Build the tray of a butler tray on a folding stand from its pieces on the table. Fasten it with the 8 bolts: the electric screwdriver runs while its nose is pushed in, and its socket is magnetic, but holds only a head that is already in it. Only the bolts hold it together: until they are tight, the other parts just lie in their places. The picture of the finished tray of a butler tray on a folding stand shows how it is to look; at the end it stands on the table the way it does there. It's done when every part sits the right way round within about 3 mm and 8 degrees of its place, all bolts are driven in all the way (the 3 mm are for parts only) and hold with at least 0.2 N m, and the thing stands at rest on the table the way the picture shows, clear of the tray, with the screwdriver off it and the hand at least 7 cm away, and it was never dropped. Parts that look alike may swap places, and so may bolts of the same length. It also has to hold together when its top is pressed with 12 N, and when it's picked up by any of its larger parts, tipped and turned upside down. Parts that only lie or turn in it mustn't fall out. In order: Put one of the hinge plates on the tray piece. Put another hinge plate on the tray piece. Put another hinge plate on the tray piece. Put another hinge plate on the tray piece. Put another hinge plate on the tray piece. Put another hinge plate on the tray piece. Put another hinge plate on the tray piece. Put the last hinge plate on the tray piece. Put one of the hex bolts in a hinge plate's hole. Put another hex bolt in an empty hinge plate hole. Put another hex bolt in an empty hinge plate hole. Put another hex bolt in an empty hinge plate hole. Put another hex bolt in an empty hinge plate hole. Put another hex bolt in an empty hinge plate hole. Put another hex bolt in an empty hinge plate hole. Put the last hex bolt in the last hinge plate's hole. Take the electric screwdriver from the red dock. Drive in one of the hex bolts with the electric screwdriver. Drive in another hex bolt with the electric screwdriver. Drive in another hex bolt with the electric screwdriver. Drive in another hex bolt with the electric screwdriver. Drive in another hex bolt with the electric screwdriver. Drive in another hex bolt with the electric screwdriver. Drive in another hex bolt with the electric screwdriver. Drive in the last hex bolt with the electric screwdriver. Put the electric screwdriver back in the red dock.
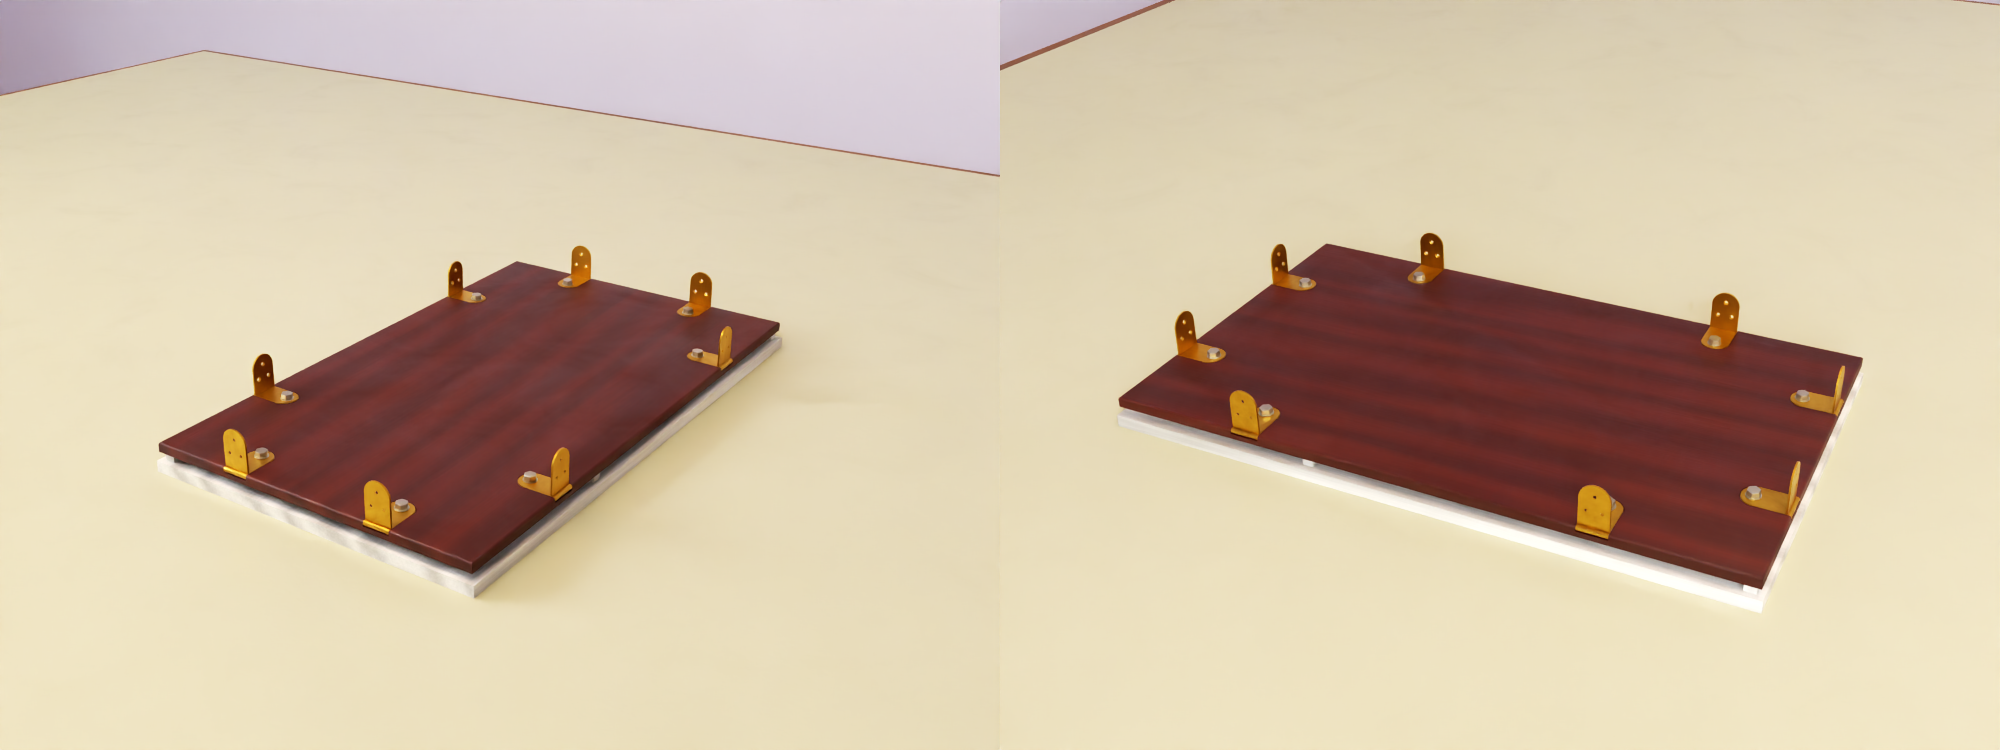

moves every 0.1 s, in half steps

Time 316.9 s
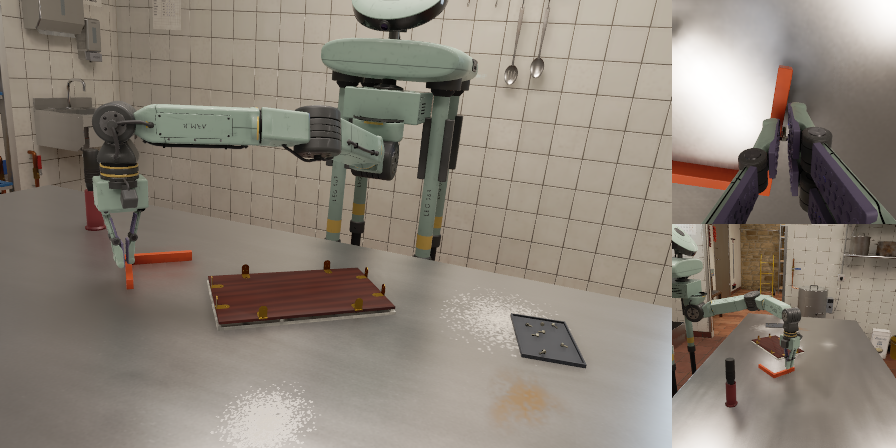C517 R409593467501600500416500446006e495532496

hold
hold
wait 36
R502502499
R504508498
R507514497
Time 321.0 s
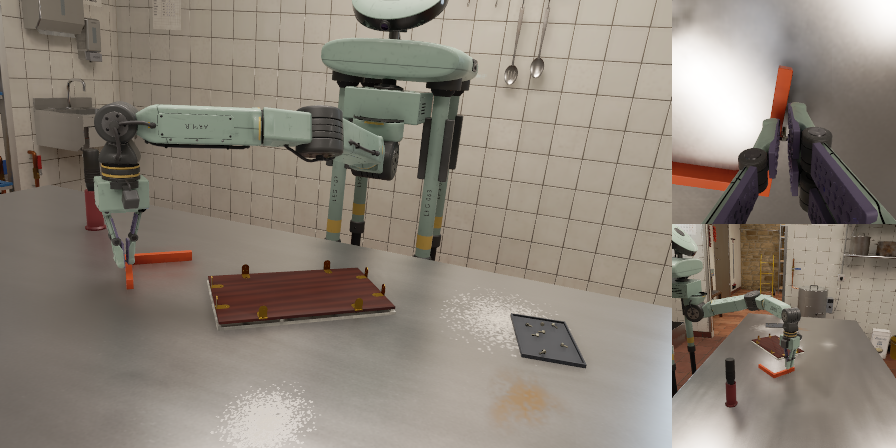C517 R409593467500600500416500446006e496532495

R507516497
R505512498
R502508499
hold
R500502500
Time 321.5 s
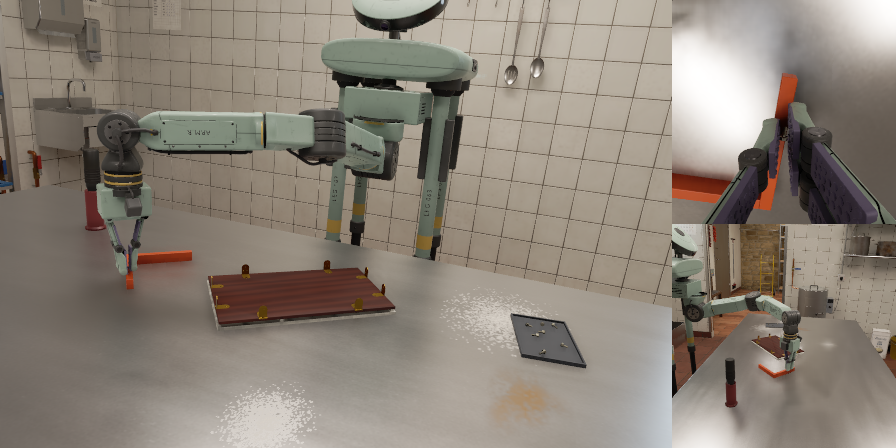C517 R411596467500600500416500446006e497534494

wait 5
R500502500
hold
R502502499
hold
hold
hold
hold
R500502500499500498514
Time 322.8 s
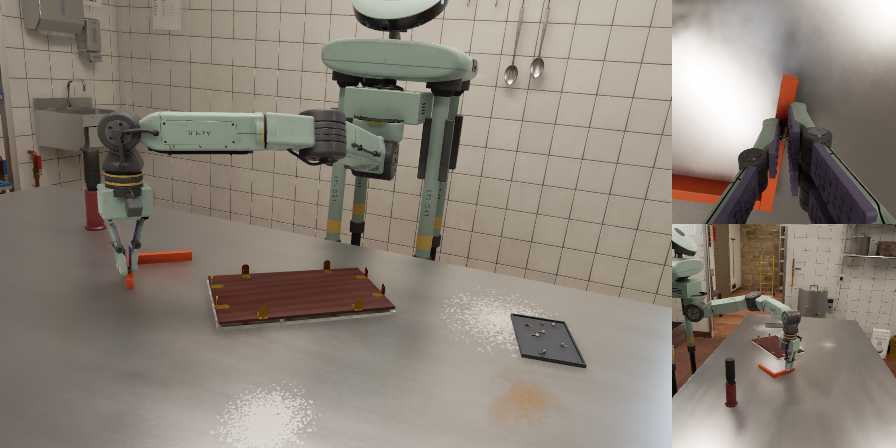C517 R411596467500600500416500446006e497534494

R500502500499500498504
hold
R500502500
hold
R500498500
R500492500
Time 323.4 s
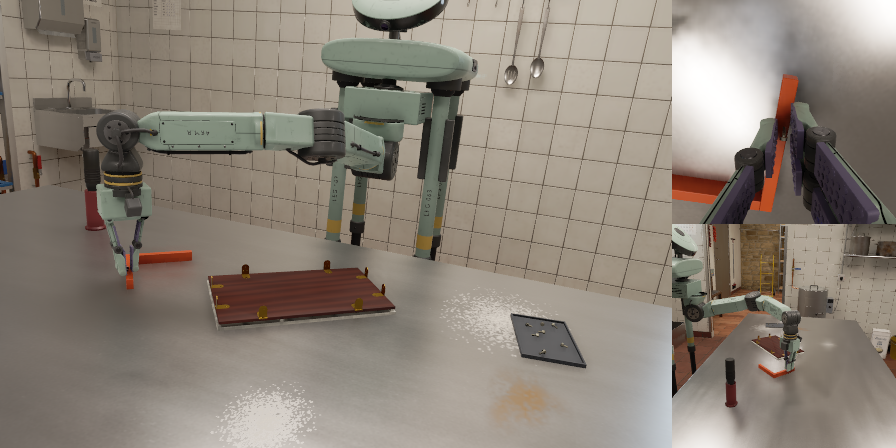C517 R411596467500600500416500446010e497534494

R499488503491504495505
R497490503480506489500
R497494503472508486500
R499498503468508483497
R498498505466508482500
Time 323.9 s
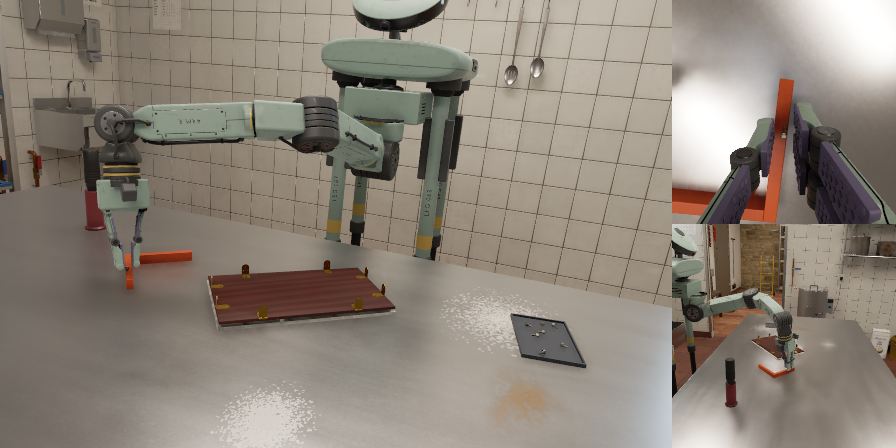C517 R410594467511597478413499451014e493529498

R496500506465508481500
R496498506465508481500
R496500506468506482500
R498500505468504482500
R498502505468502482500
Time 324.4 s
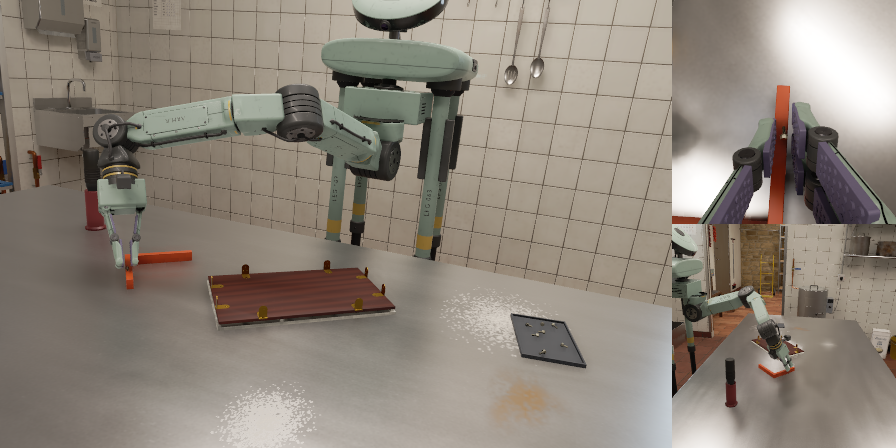C517 R410594469524583450410500456012e484525504

R498502505474500485500
R499502503483500490500
R500502500483500492500
R497504503481500491500
R496504506475500487500
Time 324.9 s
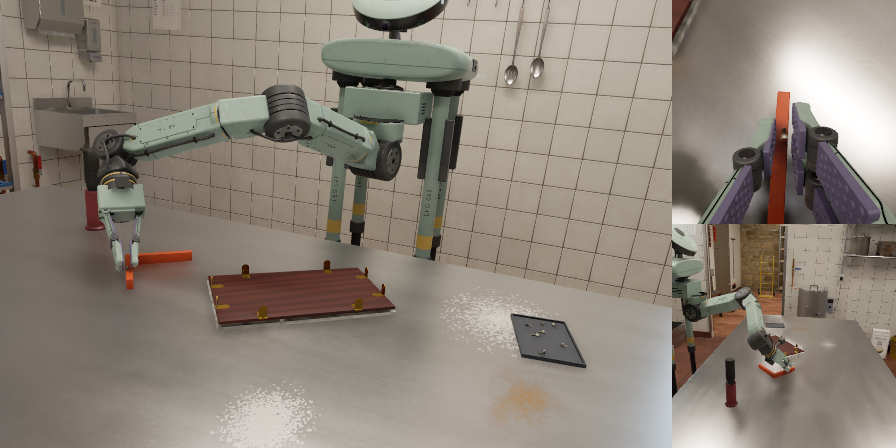C517 R409595470532569435410500456012e477526509

R494504507469500485500
R497504508466500482500
R497504508464500483500
R497504508464500483500
R497506508466500482500
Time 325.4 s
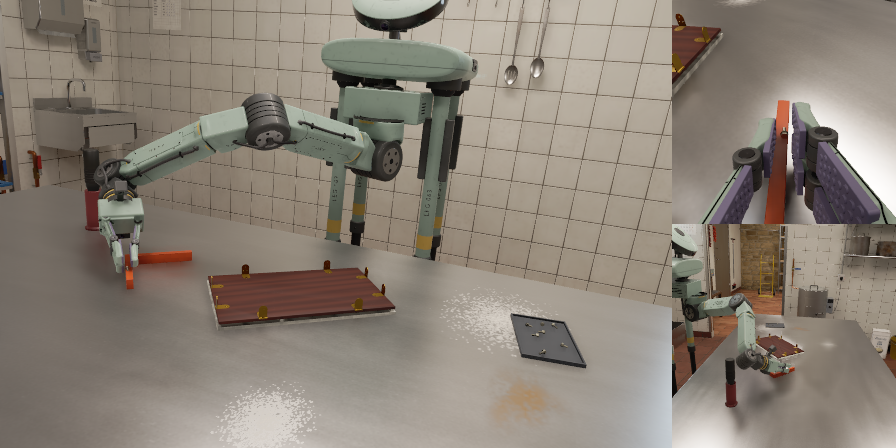C517 R408596472540540418410500456012e466531517

R496504506468500483500
R496502506472502486500
R498500505481502491500
hold
hold
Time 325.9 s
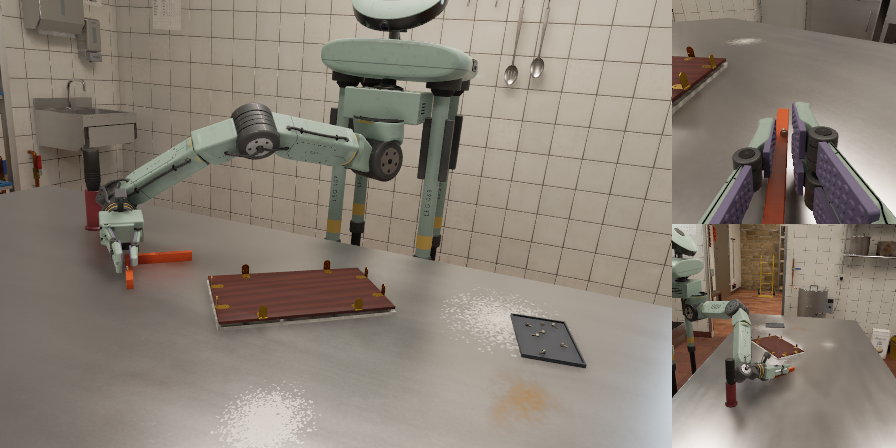C517 R408596473542522412410500457012e460537523

hold
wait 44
R499502498
R501504497500498500500
R500506496
R500504496500496500500
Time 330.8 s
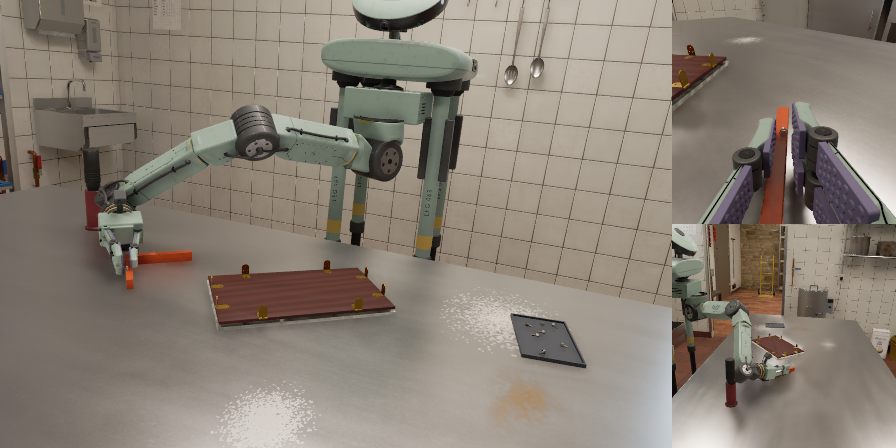C517 R408597472543522413410500456012e460538523

R502504495
R503506497500498500500
R503508497500498500500
hold
hold
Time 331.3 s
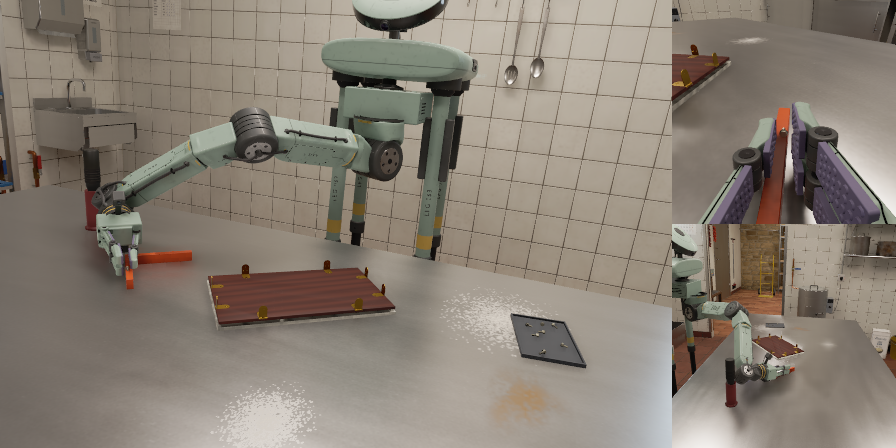C517 R408597472545522413411500454012e459540523

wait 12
R503504497
R502502495
R504500494
R504500494501500502497
hold
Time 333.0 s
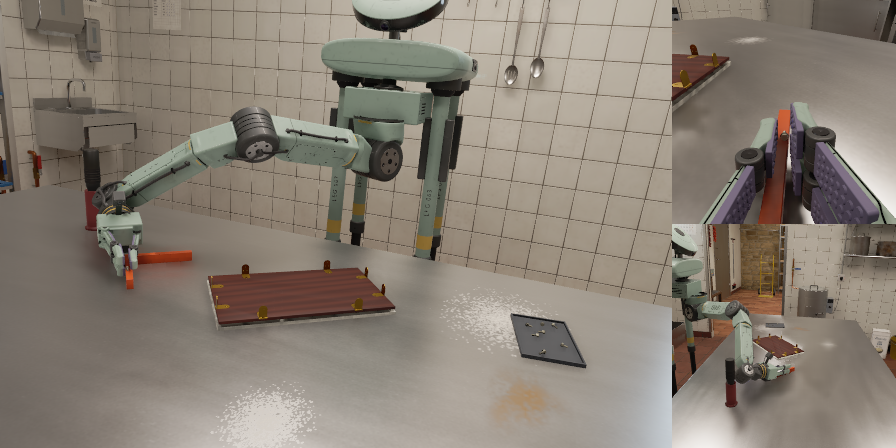C517 R409597471545522414411500454008e460539522

R499502498
R500504500
R501504502
R501506502
hold
R501506502502500499491
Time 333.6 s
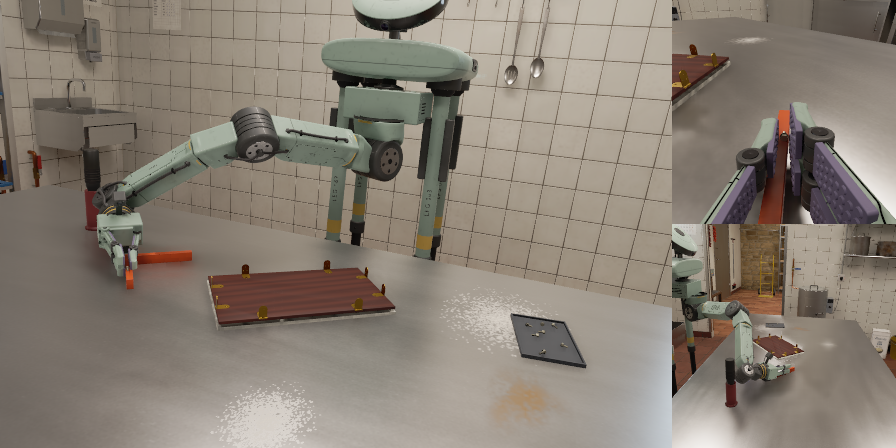C517 R409597471545522413411499454008e460539522

hold
hold
hold
hold
hold
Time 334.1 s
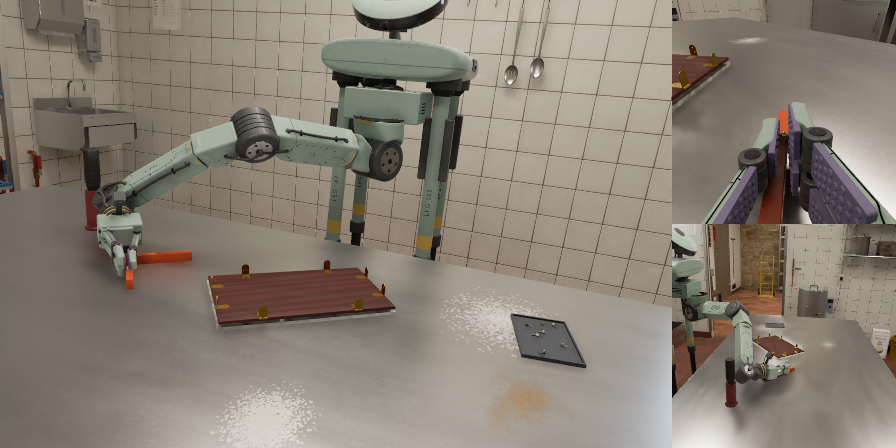C517 R409597471545522413411500454006e460539522

hold
hold
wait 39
R501502502
R501488502
R503470501
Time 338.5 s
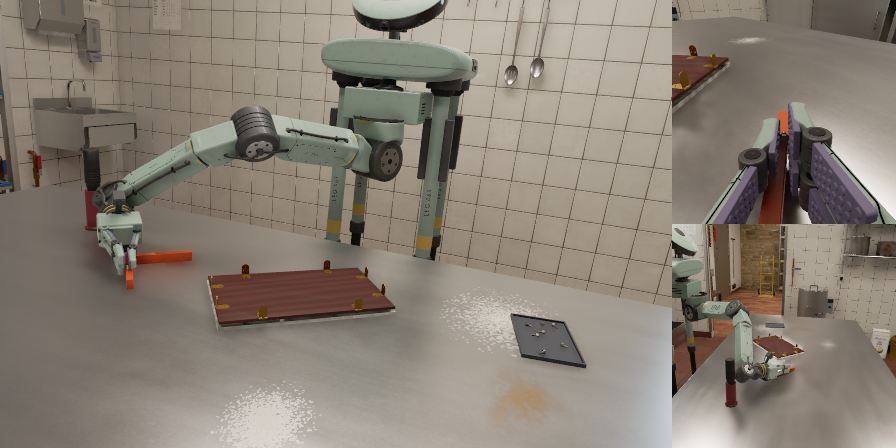C517 R409596471545522413411500454006e460539522

R512460501503498503500
R524460505508498507500
R543460507515498515500
R560460512522496521500
R575468515526494523500
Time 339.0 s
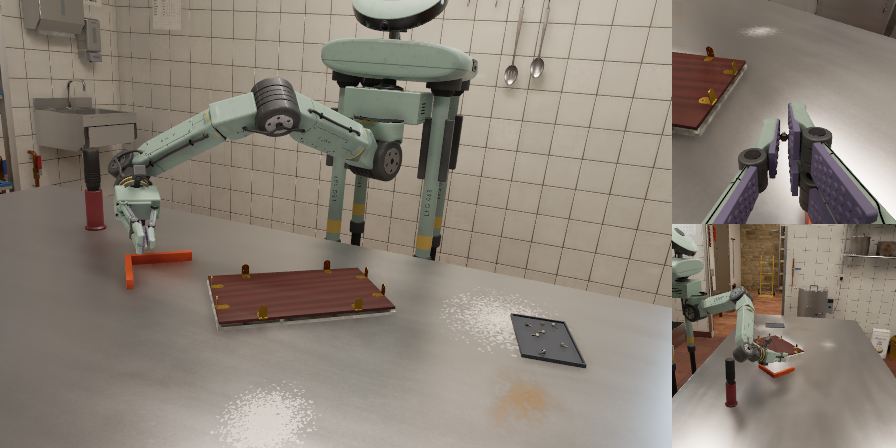C517 R419585473542538418412495453006e471523516

R583482515528494523500e603442445
R593490513530492524500e617456439
R593496513530492524500e624478438
R594500515528490525500e628488443
R596506514530490524500e633508445
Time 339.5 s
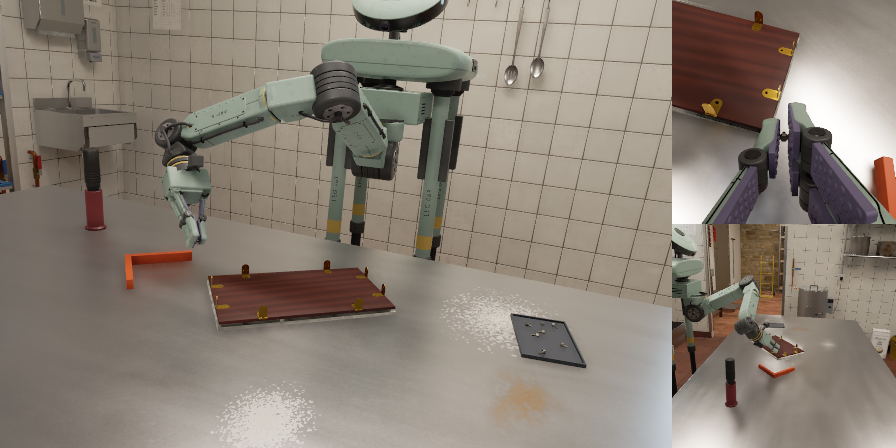C517 R443583477534566433417489446006e502513501

R595504512529490522500e635516455
R593502511529490522500
R593498511531490521500
R590496515531490521500
R590498515531488521500
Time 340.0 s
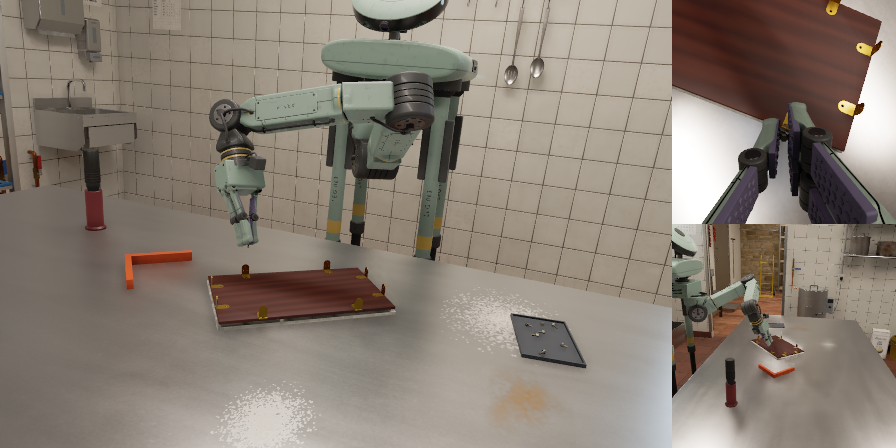C517 R467583481523587457424488436006e538514495

R592502514531488521500
R592504514532490518500e634540517
R593508513532490518500
R588514511530490517500
R579518511529490516500
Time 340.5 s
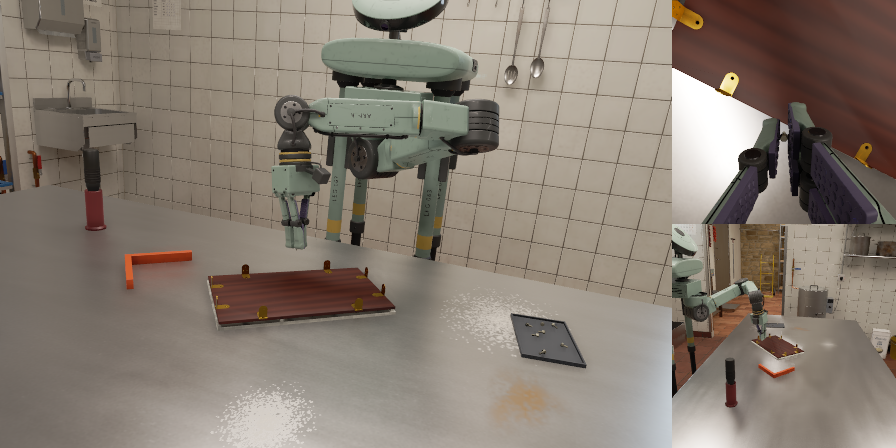C517 R491585484509598483431494427006e573524501

R568522509525490513500e583538538
R561524508523492512500
R550522508519494509500
R536516506513496505500
R519510503507498501500
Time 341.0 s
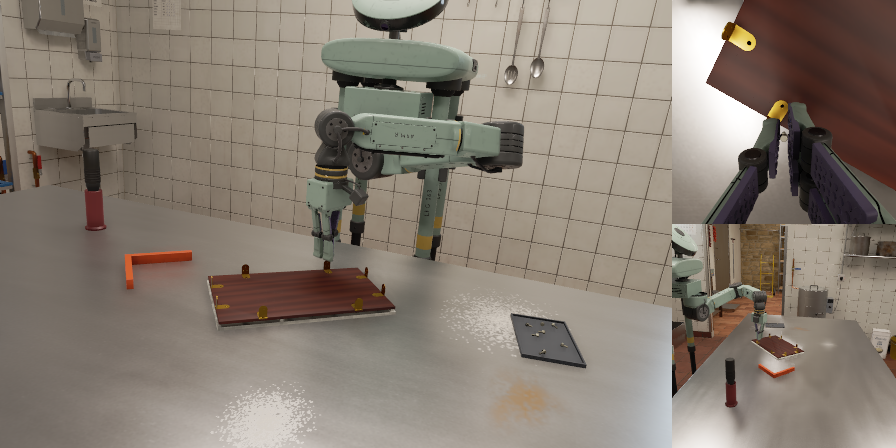C517 R504590486501600501436501423006e590533509

R506504499503498501500
R500500500
hold
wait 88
R505504496
R513510485498500501500
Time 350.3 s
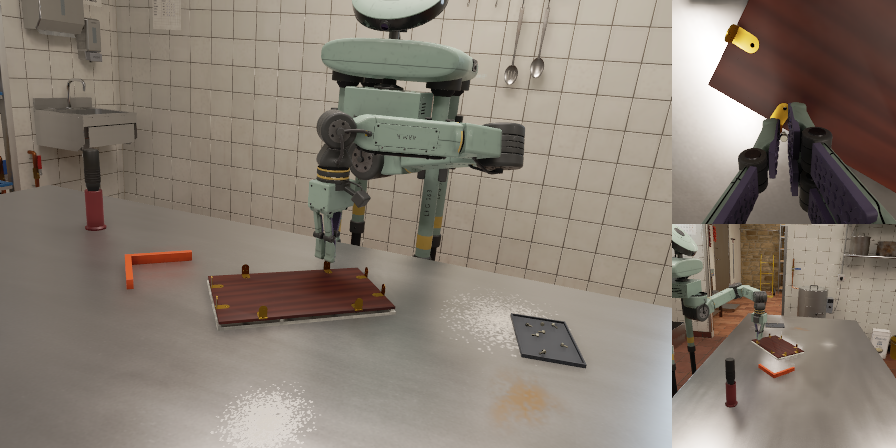C517 R505590486501600501436501423006e591534510

R515516485
R509524490
R503524497498500501500
R502518499
R501512502
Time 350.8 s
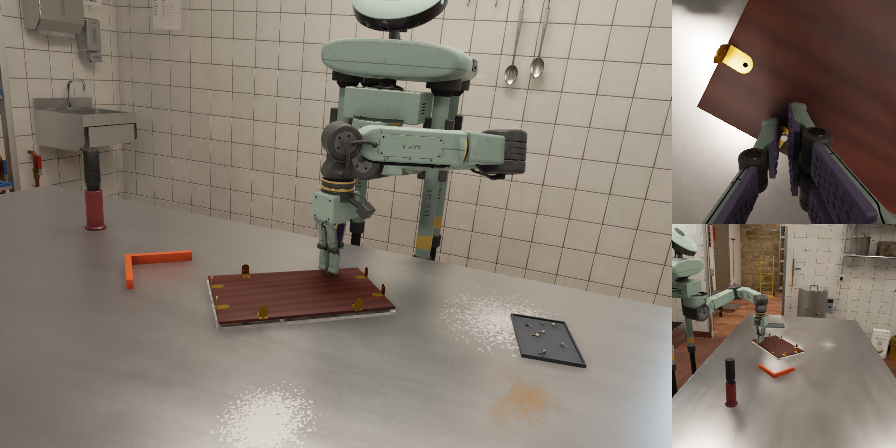C517 R507595483500600500437500423006e593537511

R499508503
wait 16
R500504500
R500502500502500499500
R498502501503500497500
R499502503502502495500
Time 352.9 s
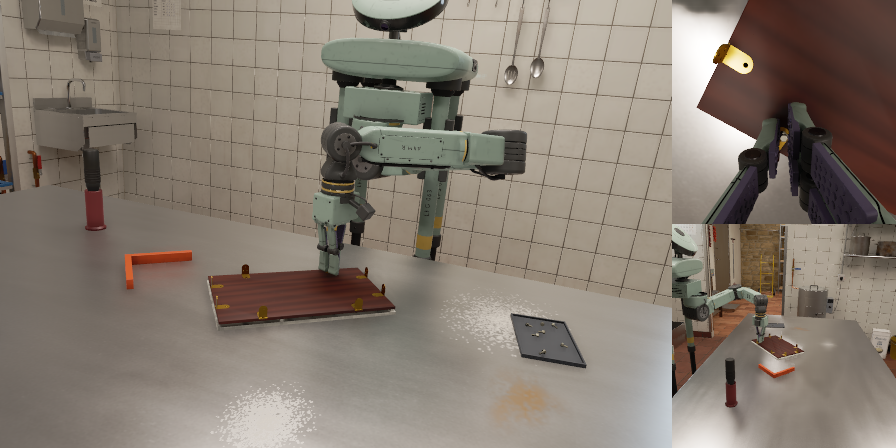C517 R507596484501600501437501423006e592537510

hold
R501502502501500497500
hold
hold
hold
R503504501
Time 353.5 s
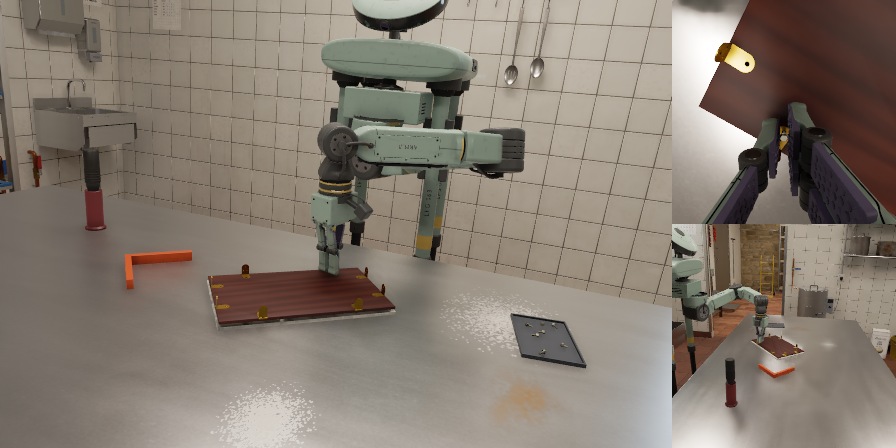C517 R507596484503600501436503423006e591536509

hold
R502504499
hold
hold
hold
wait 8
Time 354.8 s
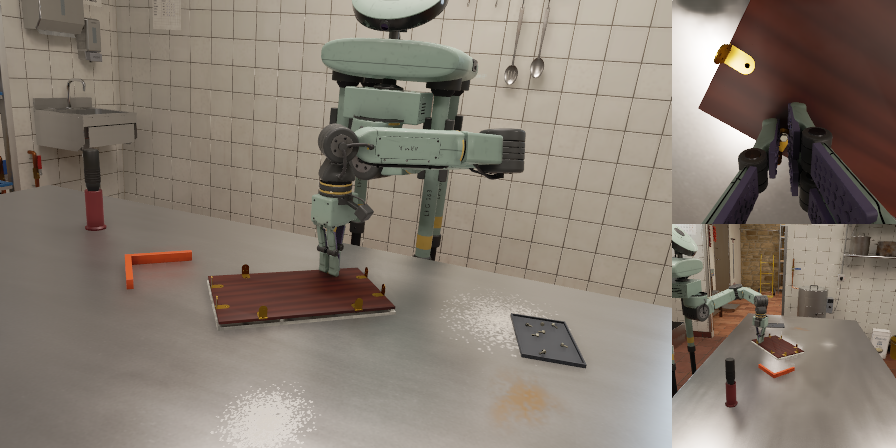C517 R507596484503600501436503423006e591536510

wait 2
R500500500499500503500
R500500500498500505500
hold
R500502500
hold
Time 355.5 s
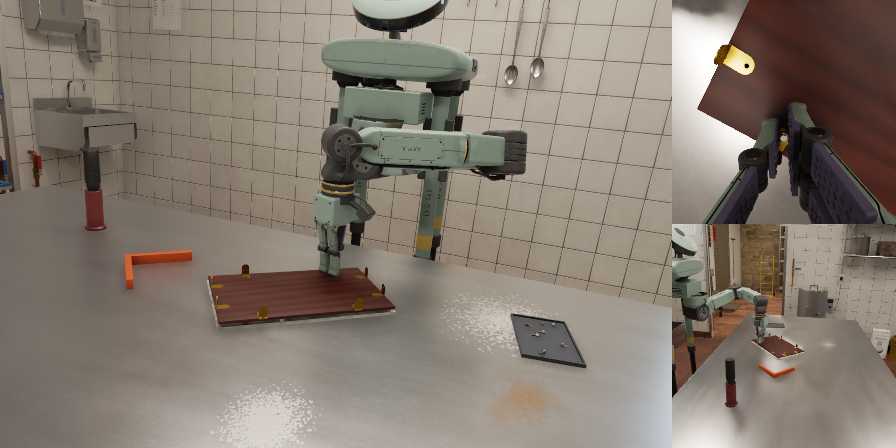C517 R507596484501600500436501423006e593537511

R500502500
hold
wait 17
R500502500501498502500
hold
R500502500499500503500
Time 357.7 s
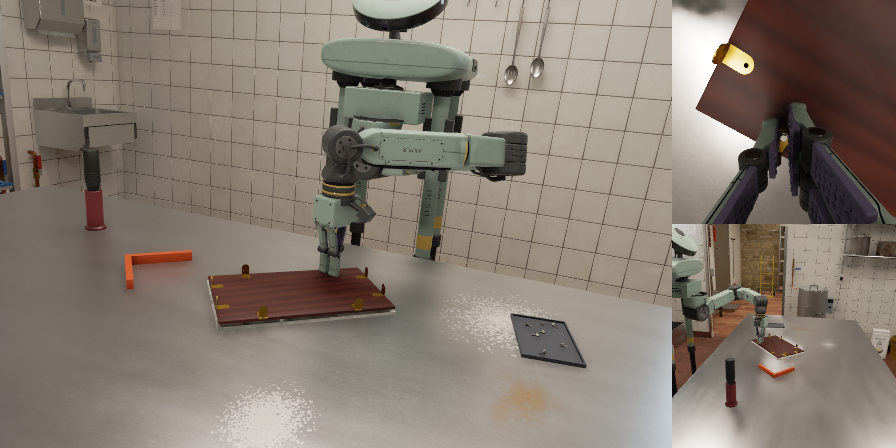C517 R507597484500600501437500423006e593538511

hold
R500502500500500500500
hold
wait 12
R501502502
hold
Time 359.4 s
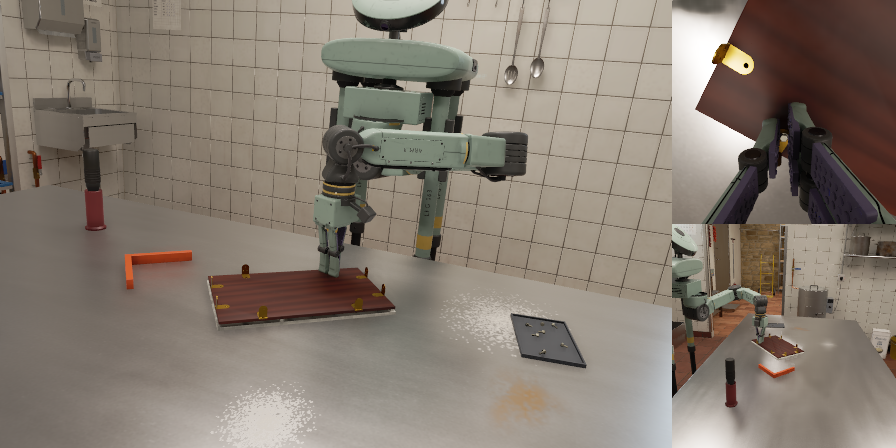C517 R507597484499600500437500423006e594538511

R501502502500500500514
R501502502500500500504
hold
hold
hold
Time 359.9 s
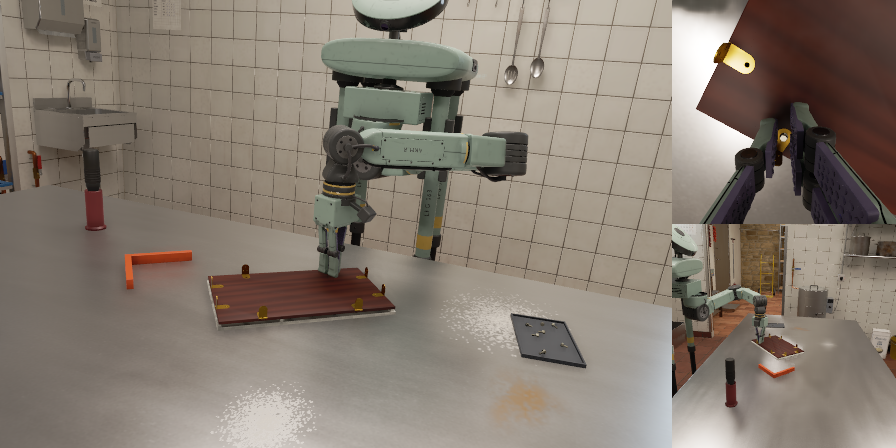C517 R507597484499600500437499423010e594538511

hold
hold
hold
hold
hold
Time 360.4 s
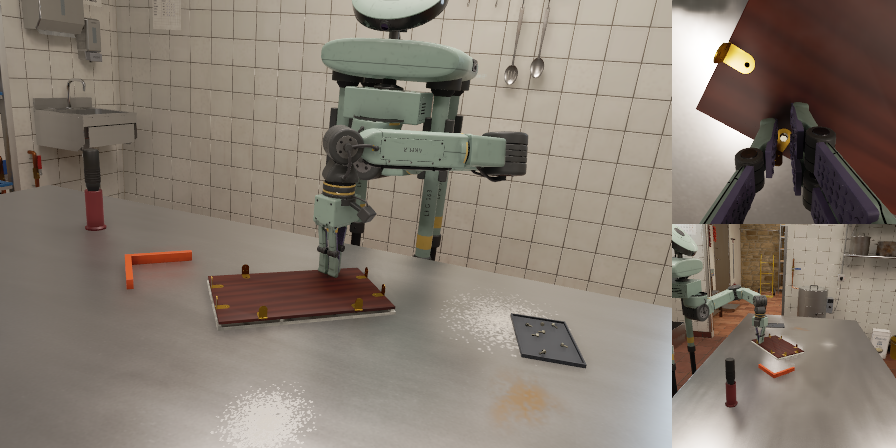C517 R507597484499600500437499423010e594538511

hold
hold
hold
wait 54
R500498500
R500490500
